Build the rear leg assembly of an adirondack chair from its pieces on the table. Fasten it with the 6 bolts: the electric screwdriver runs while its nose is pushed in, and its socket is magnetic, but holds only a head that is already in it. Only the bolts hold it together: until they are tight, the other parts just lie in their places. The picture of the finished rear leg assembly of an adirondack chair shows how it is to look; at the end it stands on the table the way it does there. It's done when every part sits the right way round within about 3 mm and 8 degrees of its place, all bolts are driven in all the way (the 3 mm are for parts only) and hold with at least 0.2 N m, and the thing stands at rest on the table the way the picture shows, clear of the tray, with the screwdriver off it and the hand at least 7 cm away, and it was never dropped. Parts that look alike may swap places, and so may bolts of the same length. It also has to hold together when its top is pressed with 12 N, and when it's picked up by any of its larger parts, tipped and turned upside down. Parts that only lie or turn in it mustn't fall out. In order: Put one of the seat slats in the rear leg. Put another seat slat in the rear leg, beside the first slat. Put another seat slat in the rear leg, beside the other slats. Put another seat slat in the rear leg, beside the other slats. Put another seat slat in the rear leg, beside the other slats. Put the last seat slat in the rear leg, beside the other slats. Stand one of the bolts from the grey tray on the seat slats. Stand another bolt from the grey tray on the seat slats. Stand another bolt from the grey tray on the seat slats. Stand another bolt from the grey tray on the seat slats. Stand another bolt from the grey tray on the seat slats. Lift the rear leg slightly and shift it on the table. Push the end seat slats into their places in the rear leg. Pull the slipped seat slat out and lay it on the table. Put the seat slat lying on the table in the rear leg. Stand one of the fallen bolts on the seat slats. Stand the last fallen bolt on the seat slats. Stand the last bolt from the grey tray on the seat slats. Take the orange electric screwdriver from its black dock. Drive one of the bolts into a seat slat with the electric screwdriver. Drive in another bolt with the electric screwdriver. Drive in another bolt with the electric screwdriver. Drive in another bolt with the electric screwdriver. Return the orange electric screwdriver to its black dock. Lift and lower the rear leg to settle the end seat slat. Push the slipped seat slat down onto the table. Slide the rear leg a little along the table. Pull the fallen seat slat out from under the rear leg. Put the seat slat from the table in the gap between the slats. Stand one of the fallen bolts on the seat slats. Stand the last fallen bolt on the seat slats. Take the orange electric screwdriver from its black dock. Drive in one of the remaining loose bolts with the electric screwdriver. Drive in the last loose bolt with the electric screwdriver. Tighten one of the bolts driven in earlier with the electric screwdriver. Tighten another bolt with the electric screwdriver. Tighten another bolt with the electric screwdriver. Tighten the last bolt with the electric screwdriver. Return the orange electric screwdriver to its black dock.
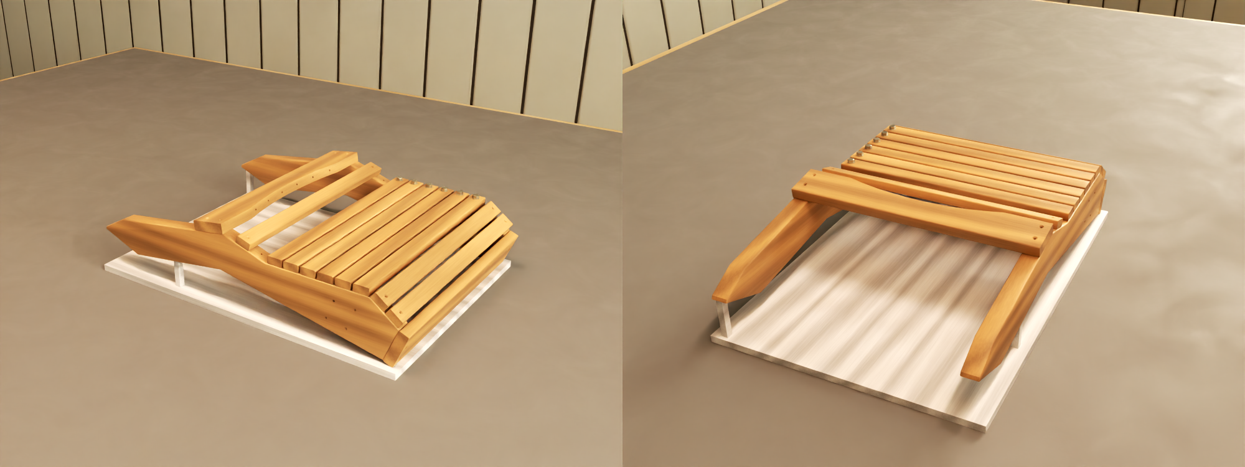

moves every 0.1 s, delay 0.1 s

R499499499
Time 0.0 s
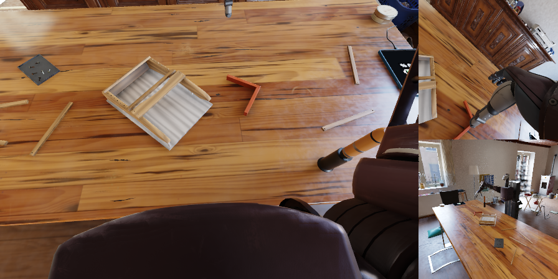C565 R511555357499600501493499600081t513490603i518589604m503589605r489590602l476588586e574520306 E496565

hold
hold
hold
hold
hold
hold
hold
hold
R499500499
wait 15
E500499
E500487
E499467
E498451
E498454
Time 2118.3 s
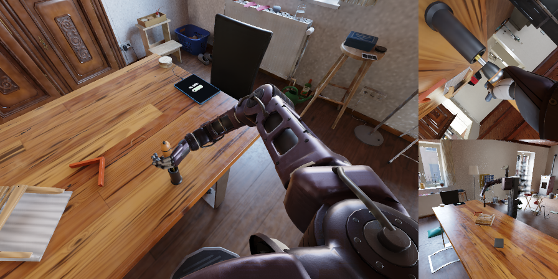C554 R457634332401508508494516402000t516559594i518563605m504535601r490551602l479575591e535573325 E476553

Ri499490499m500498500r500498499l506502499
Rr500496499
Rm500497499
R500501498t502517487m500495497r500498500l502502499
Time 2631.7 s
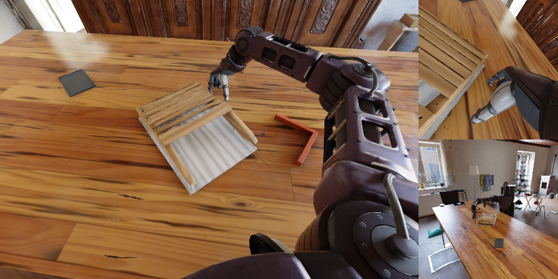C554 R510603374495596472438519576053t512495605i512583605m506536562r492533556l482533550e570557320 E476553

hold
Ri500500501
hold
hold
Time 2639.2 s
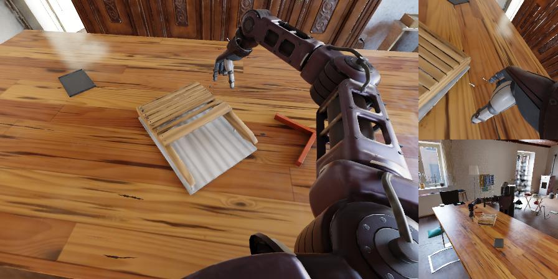C554 R515596383495596472438519576053t512495605i513583605m506536562r492533556l482533550e566555323 E476553

hold
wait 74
R499499499t501504499i500495497
R498501499501499501500t501509495i500488488
R495504499503499502500t500511489i500488486
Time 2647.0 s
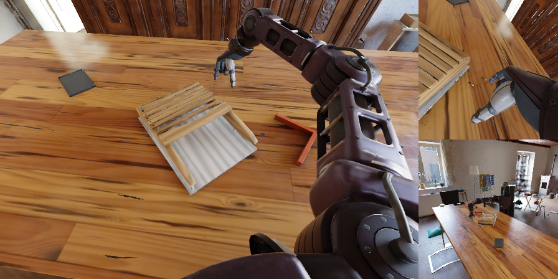C554 R515596383495596472438519576051t512496605i513582605m506536562r492533556l482533550e566555323 E476553

R493508499505498504500t499511487i500491489
R490510498506498505500t500509490i501490496
R489512498506497505500t501510494i501489499
R488512499506498505500t501510498i501488500
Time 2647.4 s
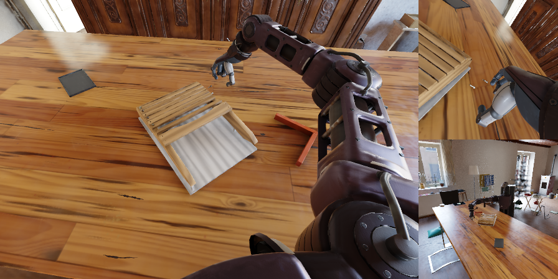C554 R513599383491597477436512576030t513510593i513567592m506536562r492533556l482533550e567557322 E476553

R488512500506498505500t501512499i501490500
R489510500506498505500t501509500i501495500
R492507499505498504500i501496500
R496504499t500504500i500498500
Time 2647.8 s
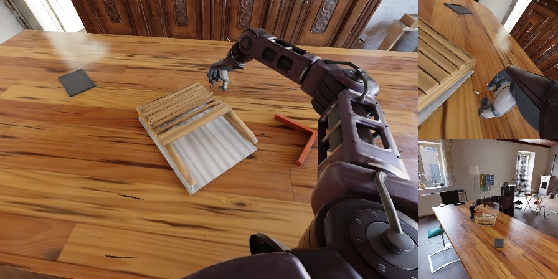C554 R508604384485598484433502574011t514522591i515554592m506536562r492533556l482533550e568561321 E476553

Rt500498499i501494498r500500499
Rt500508495i502487493m500500498r500500498l500500498
Rt502517490i504481487m500500497r500500497
Rt502516493i503487492l501500498
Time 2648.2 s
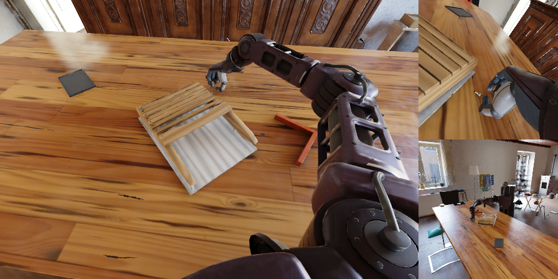C554 R507605384483598486432499574005t514525589i516548590m506536562r492533555l482533550e569562321 E476553

Rt500496503i498511506m499500502r500500501l500500501
Rm499500502
Rt500494504
Rm500500501l500500501
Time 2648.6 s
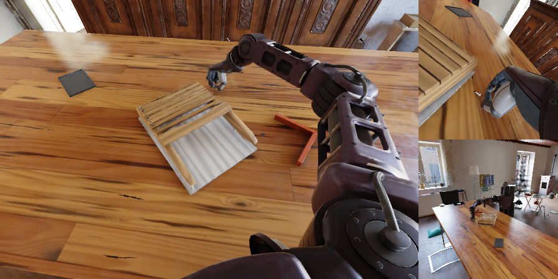C554 R507605384483598486432499574000t515530588i516548590m505536561r492533554l482533549e569562321 E476553

hold
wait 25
R499500498
R498502497
R495504495500502500500
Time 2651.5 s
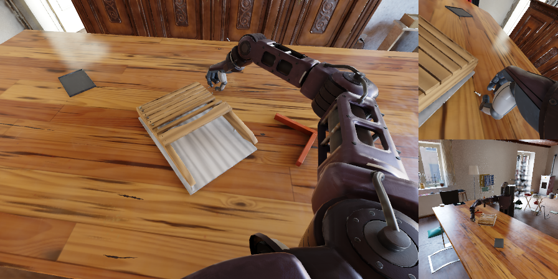C554 R507605384483598486432499574005t515527591i515552592m505536562r492533555l482533550e569562321 E476553

R492506493500503500500
R492507493
R494508495e501500500
R497506497
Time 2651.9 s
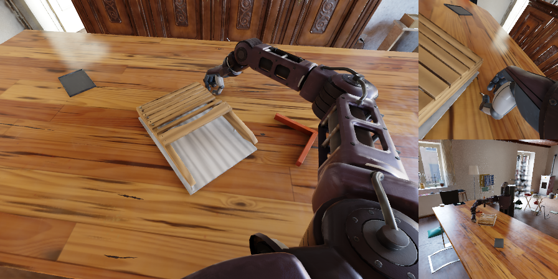C554 R505608382483598487434499575005t515527591i515552592m505536562r492533555l482533550e569563320 E476553

R499503499501501500500
R500500499
hold
hold
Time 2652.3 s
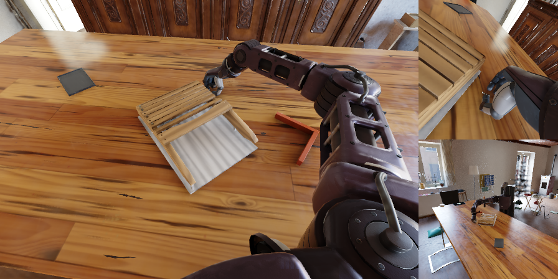C554 R504608382483598487435498576005t515527591i515552592m505536562r492533555l482533550e569561320 E476553

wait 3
R499500499
R499501499
hold
R500501498
R500501498
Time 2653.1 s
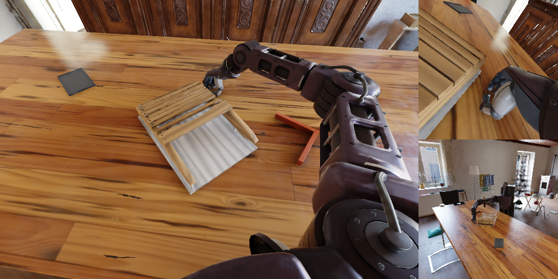C554 R504609382483598487435498576005t515527591i515552592m505536562r492533555l482533550e569562320 E476553

R500502499
hold
R500499499
Rt499499500
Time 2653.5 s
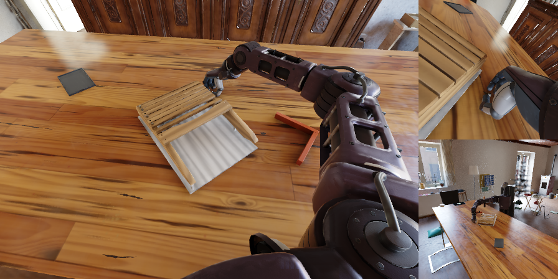C554 R504609382483598488435498576005t515527590i515552592m505536562r492533555l482533550e569562321 E476553

hold
R499499499
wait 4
R500500499
R500501499t501501500i500499499
Rt501504499i501496498m500500499r500501499l500500499
R499501499t501505498i501495498m500500497r500500497l501500498
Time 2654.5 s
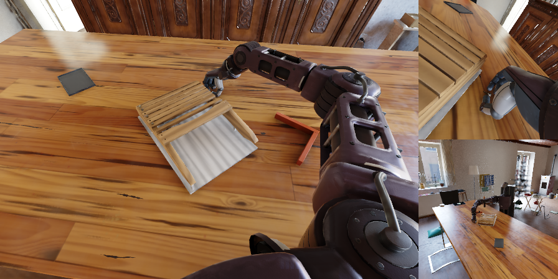C554 R504609381483598488435498576005t514527590i515552591m505536562r492533555l482533550e570562320 E476553

R499501499
Rt500503499i500497499m500500497r500500498l501500498
Rt500502500m500500497r500500498l500500498
Rt500502500i500498500r500500498
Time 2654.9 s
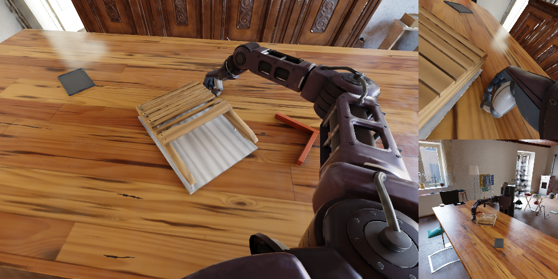C554 R504609381483598487435498576000t515531588i516547590m505536559r492534552l483533547e570562320 E476553

Rt500502500i500498500m500500497r500500498l500500498
Rt500502500i500498500r500500498
Rt500503500i500498500m500500497r500500498l500501498
R499501499t500502500r500501498
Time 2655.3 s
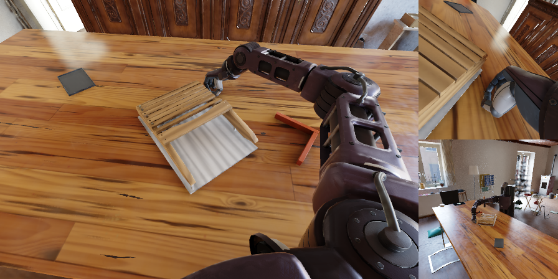C554 R504609381483598487435498576000t515533588i516545590m505536555r492534550l482533545e570562320 E476553

Rm500501499
Ri500499500l500501499
R500500500t500500501m500501501r500501500l500501500
Rt500502500i500498500
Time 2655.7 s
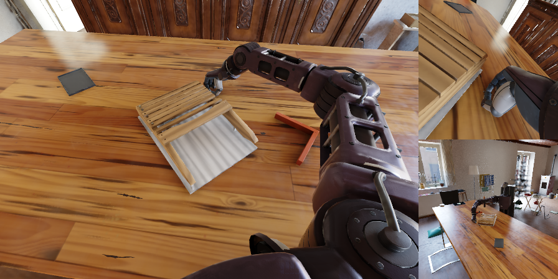C554 R504609381483598488435498576000t515533589i516545590m505537554r492534548l482534544e569562320 E476553

R500501499
R499501499
Rt500503499i500498499
hold
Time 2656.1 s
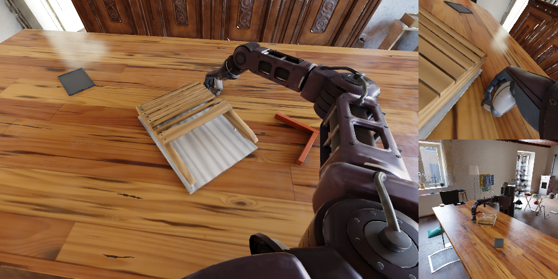C554 R504609382483598488435498576000t515533589i516545590m505537555r492535549l482535544e570562320 E476553

hold
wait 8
R500500499
R500498499t500502500
R499493499
